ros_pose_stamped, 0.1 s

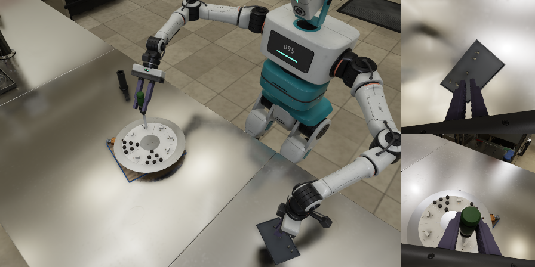R 662 -294 194, 62 35 -71, 49 -87 0, 30. L 554 393 50, 4 -8 -100, 89 46 0, 10. Base. Camera 1029 515 1025, -43 -49 -76, -77 64 1
right_pose: {position: {x: 0.6615, y: -0.2936, z: 0.1938}, orientation: {x: -0.894, y: -0.235, z: -0.370, w: 0.096}}
right_gripper: {position: 0.0300}
left_pose: {position: {x: 0.5544, y: 0.3935, z: 0.0499}, orientation: {x: 0.519, y: 0.854, z: -0.022, w: 0.036}}
left_gripper: {position: 0.0097}
base: {forward: 0.0000, left: 0.0000, turn_left: 0.000}

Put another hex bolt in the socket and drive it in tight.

right_pose: {position: {x: 0.6613, y: -0.2933, z: 0.1949}, orientation: {x: -0.893, y: -0.235, z: -0.371, w: 0.096}}
right_gripper: {position: 0.0003}
left_pose: {position: {x: 0.5542, y: 0.3953, z: 0.0329}, orientation: {x: 0.511, y: 0.859, z: -0.021, w: 0.031}}
left_gripper: {position: 0.0098}
base: {forward: 0.0000, left: 0.0001, turn_left: 0.000}
